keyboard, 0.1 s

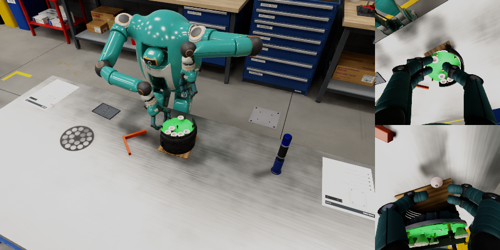R -135 952 1052, 35 93 -11, 57 -11 82, 33, tips 0 -25 130, 12 25 131, -12 25 131. L 0 755 1057, 0 100 0, 62 0 -78, 18, tips 0 18 145, 12 -17 147, -12 -17 147. Base. Camera 1007, 0 67 74, 100 1 0

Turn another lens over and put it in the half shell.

R> d1 f2 L> x1
